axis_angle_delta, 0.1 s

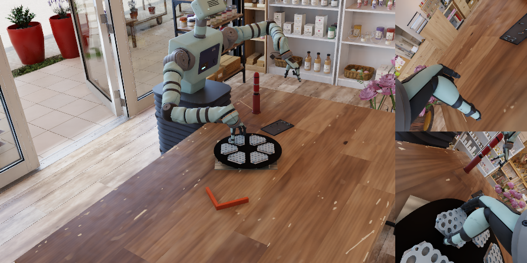R 486 -307 42, 0 0 -100, -3 100 0, 72, tips 13 -2 105, 17 82 105, 3 83 105. L 502 259 148, 0 0 -100, -98 18 0, 60, tips 12 11 103, 13 -87 105, 5 -36 62. Base. Camera 1376 -1727 1007, -55 69 -48, 80 59 -7

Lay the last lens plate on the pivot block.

right position: 0.1 0.0 0.1; gripper: 7.2; thumb: 0.0 -0.1 0.0; index: 0.0 0.1 0.0; middle: 0.0 0.1 0.0
left position: 0.0 0.0 0.0; rotation: -1.00 0.01 -0.06 0.1; gripper: 6.0; thumb: 0.0 0.0 0.0; index: -0.1 -0.3 -0.1; middle: 0.0 0.0 0.0
base: 0.0 0.0 0.0
